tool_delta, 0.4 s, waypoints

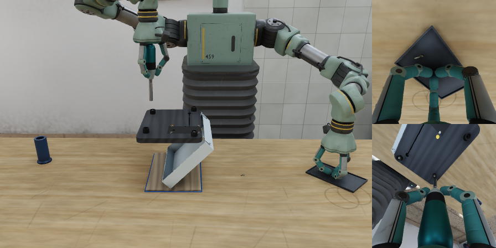R -112 208 968, 0 100 0, -99 0 -13, 23, tips 0 -17 146, 19 11 146, -16 9 146. L 447 508 841, 0 100 0, 87 0 49, 8, tips 0 12 133, 10 -6 132, -10 -6 132. Base. Camera 515, 0 37 93, 100 1 0

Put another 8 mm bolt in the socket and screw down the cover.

R500500499500500500485t500526484i469481477m530482476 L500500497500500500509t500505500i504498500m496498500 B500500500
